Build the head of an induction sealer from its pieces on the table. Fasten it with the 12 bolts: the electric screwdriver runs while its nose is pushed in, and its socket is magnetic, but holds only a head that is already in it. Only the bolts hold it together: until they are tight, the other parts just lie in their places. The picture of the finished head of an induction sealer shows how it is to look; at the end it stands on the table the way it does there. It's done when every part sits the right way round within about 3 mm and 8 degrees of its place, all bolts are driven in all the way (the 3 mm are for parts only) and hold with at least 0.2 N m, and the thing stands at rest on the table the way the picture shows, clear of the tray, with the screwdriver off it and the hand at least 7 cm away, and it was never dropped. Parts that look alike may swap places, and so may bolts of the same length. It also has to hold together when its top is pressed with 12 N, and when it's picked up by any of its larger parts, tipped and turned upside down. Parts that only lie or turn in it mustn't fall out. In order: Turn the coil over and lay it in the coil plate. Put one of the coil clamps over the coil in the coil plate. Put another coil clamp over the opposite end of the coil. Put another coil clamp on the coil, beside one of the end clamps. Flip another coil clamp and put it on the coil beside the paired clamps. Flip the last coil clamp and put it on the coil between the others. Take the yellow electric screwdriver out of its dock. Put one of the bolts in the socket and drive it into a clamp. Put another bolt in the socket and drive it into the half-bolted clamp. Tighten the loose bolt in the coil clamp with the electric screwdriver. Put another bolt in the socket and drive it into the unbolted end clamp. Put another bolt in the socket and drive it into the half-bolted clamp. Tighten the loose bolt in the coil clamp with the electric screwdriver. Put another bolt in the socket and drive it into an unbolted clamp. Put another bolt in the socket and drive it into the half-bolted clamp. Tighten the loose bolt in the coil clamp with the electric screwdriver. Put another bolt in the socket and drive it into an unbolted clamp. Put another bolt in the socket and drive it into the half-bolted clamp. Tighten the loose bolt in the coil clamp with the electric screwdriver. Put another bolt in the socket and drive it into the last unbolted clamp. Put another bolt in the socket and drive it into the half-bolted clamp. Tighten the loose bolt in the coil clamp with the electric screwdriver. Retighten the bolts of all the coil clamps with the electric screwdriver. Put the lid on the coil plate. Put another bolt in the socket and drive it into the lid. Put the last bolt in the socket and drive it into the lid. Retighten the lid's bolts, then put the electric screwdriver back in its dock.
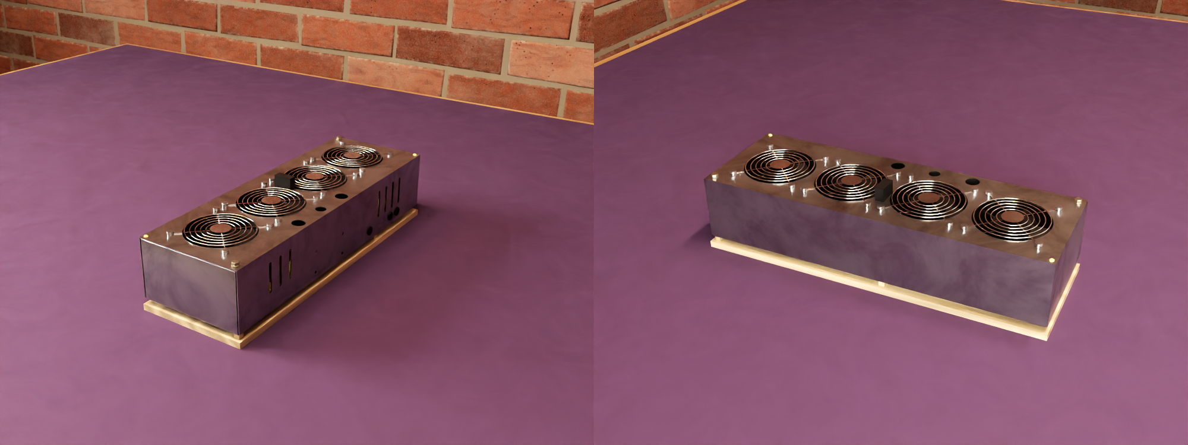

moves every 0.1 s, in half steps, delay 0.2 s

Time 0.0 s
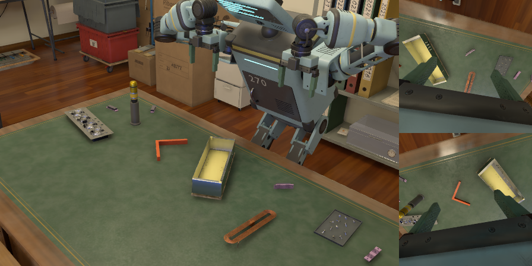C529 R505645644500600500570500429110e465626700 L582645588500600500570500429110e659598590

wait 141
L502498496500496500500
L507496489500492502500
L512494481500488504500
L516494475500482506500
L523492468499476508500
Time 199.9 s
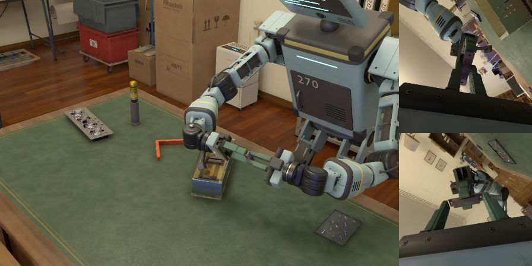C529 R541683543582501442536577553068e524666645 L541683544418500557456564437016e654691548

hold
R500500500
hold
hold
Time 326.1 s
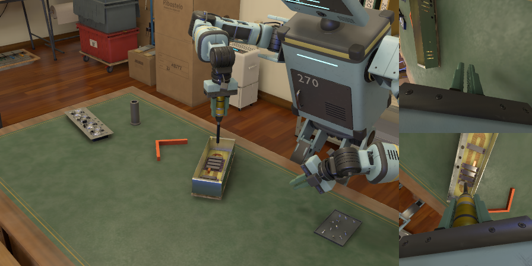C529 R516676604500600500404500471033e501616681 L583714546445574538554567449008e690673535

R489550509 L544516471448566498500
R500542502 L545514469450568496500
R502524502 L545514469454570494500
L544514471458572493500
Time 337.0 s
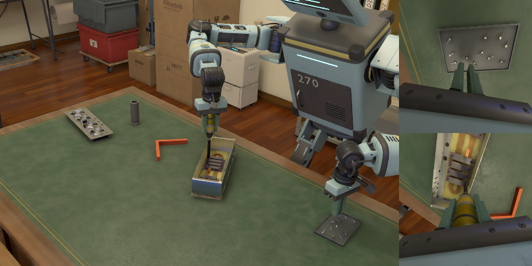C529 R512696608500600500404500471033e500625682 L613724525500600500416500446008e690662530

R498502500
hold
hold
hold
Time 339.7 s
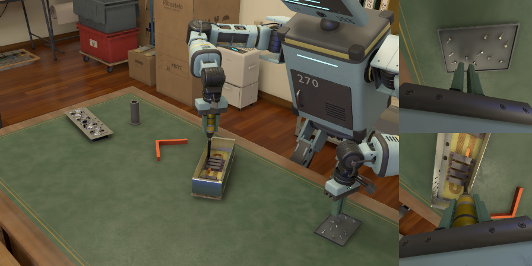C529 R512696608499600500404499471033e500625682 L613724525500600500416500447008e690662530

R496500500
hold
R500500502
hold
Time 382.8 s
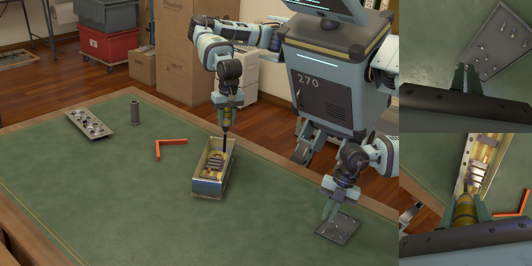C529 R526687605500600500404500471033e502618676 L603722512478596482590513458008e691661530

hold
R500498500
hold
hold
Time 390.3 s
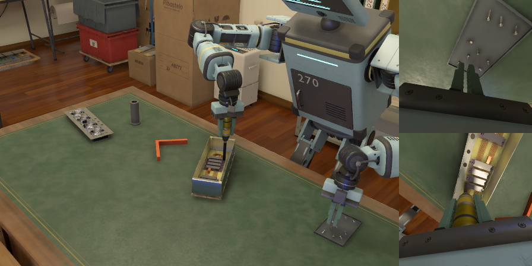C529 R527697605499600501404500471033e502623674 L605723511482596479589507455008e691661530

R500508500
hold
hold
R500510500
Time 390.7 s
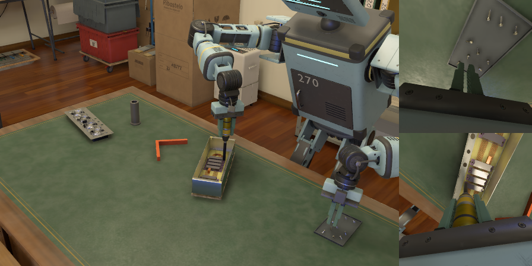C529 R527698605499600501404500471033e501624675 L605723511482596479589507455008e691661530

hold
hold
hold
hold
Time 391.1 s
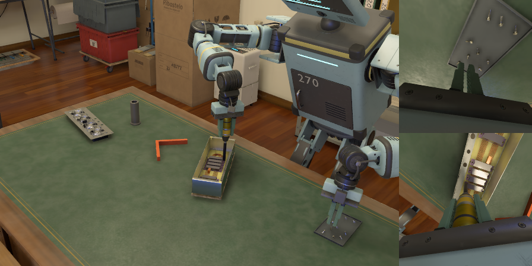C529 R527698605499600501404500471033e501624675 L605723511482596479589507455008e691661530

R498508498
hold
hold
R500508500
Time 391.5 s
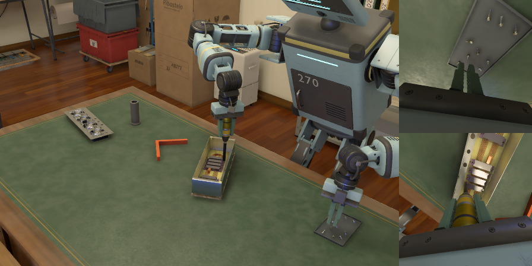C529 R526698605500600501404500471033e501624674 L605723511482596479589507455008e691661530

hold
hold
hold
hold
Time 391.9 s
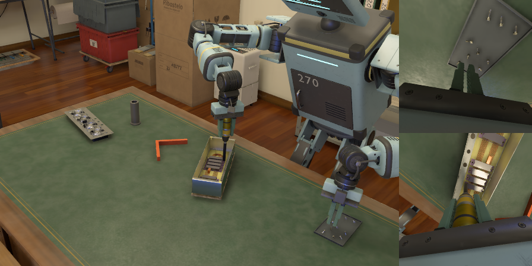C529 R527698605500600501404500470033e501624675 L605723511482596479589507455008e691661530

hold
hold
hold
hold
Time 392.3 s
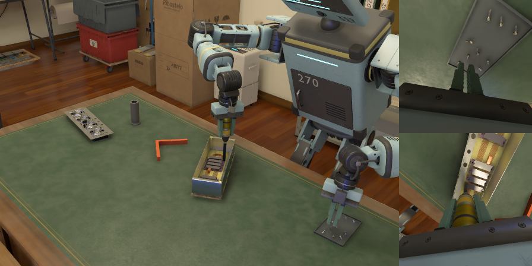C529 R526698605500600501405500470033e501624675 L605723511482596479589507455008e691661530

hold
R500506498
R500500498
R500496500
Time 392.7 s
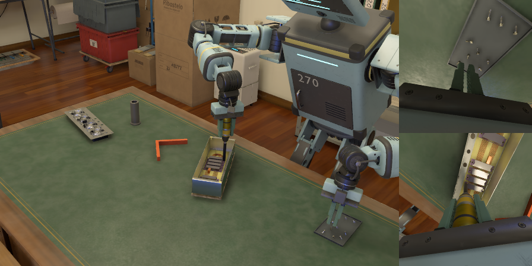C529 R526698605500600501404500470033e501624675 L605723511482596479589507455008e691661530

hold
R500504500
R500510498
R500514498 L500500500
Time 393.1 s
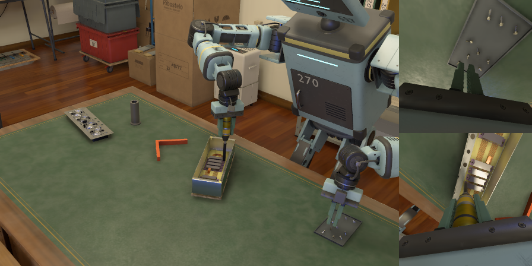C529 R526697605500600500404500471033e501624675 L605723511482596479589507455008e691661530

hold
R498508500
R498508500
R500506500
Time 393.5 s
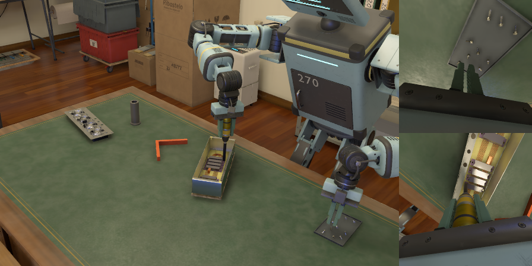C529 R527698605500600501405500470033e501624675 L605723511482596479589507455008e691661530

R500500500
R500496500
hold
hold
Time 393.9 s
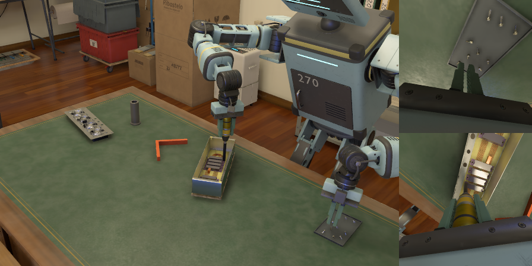C529 R526697605500600500404500471033e501624675 L605723511482596479589507455008e691661530

R500502498
hold
hold
hold
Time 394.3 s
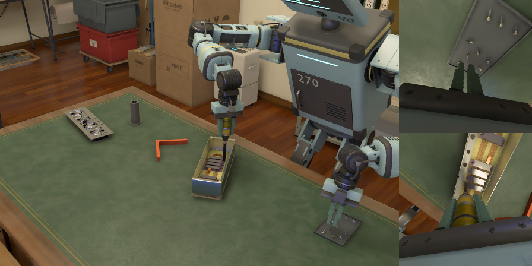C529 R526697605500600501404500471033e501624675 L605723511482596479589507455008e691661530

hold
hold
hold
hold
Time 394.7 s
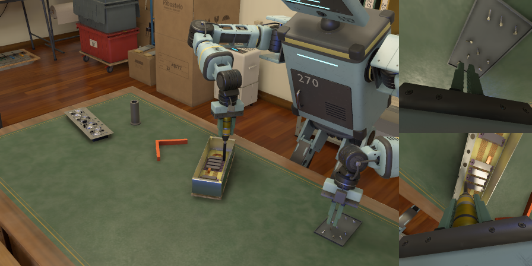C529 R526697605500600501404500471033e501624675 L605723511482596479589507455008e691661530

hold
hold
hold
hold
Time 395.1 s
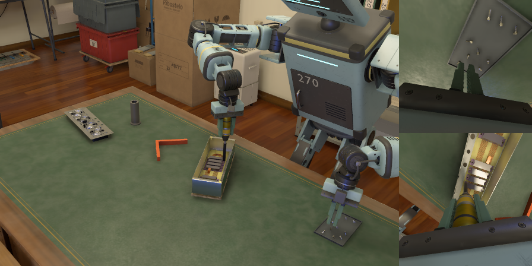C529 R526697605500600501404500471033e501624675 L605723511482596479589507455008e691661530

R500500500
R500490500
R498480500
R490472499
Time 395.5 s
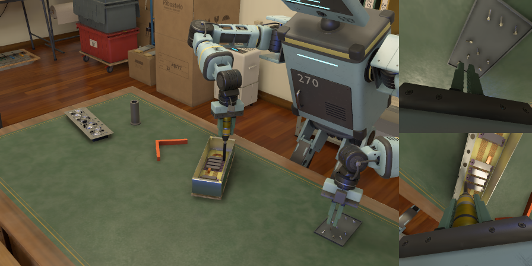C529 R526697605500600500404500471033e501624675 L605723511482596479589507455008e691661530

R480478502
R461488507
R447494512
R443498514
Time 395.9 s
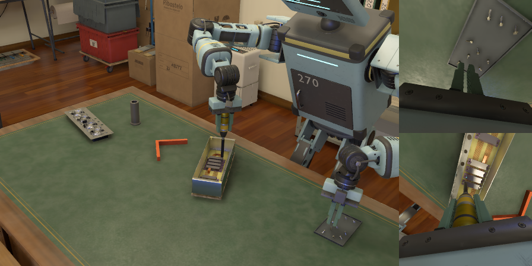C529 R522693606500600500404500471033e501622678 L605723511482596479589507455008e691661530

R449502512
R467512505
R484520503
R496518500
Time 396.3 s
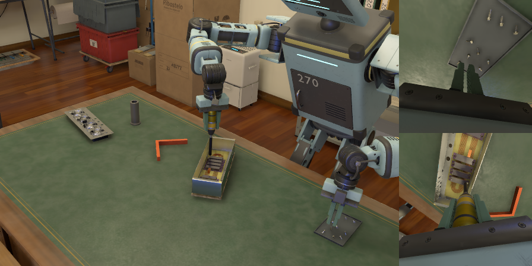C529 R512694608500600500404500471033e500624683 L605723511482596479589507455008e691661530

R500508500
R504502502
hold
R504502500
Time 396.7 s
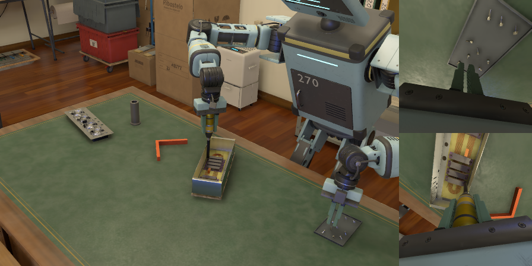C529 R511696608500600500404500471033e500625683 L605723511482596479589507455008e691661530

R504502496
R502502496e503496492
R498502496
R498504498
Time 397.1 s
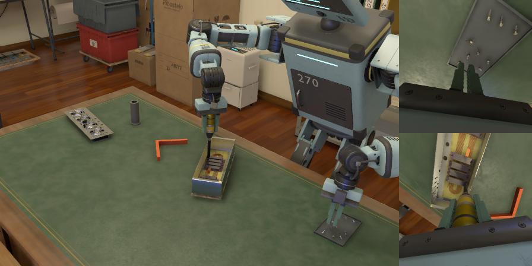C529 R512697608500600501404500471033e500625682 L605723511482596479589507455008e691661530

R500506500
R500510502
R498512500
R498510500
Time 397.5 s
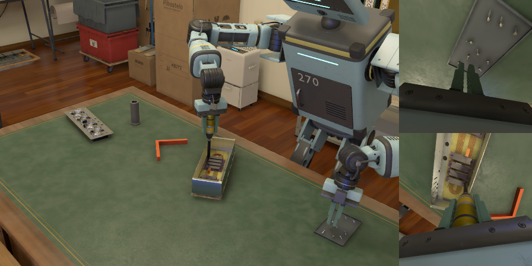C529 R512697608500600501404500471033e500624681 L605723511482596479589507455008e691660530

hold
R500508500
hold
hold
